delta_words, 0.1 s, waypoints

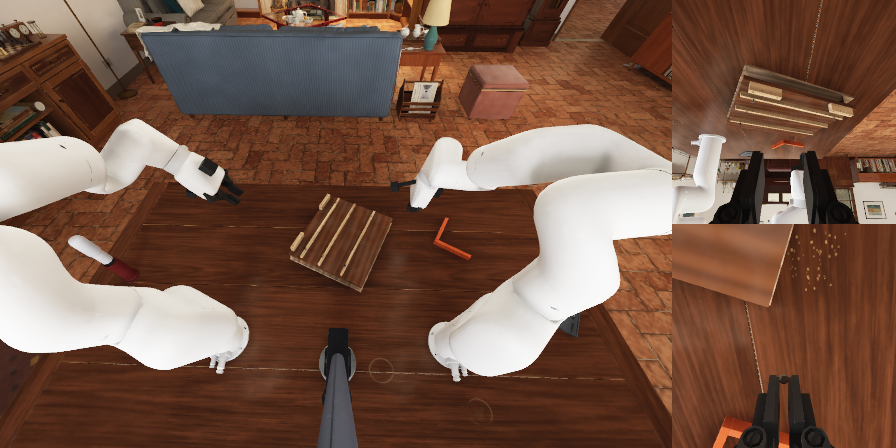R 280 684 578, -9 99 8, 15 -6 99, 6. L -312 549 510, 64 77 -2, 3 0 100, 30. Camera 799, 0 81 59, 100 0 0

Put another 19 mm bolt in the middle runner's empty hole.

R left 93 up 8 away 18 tipaway 4 cw 9 tipleft 11 close 2 L right 0 tipaway 0 open 1
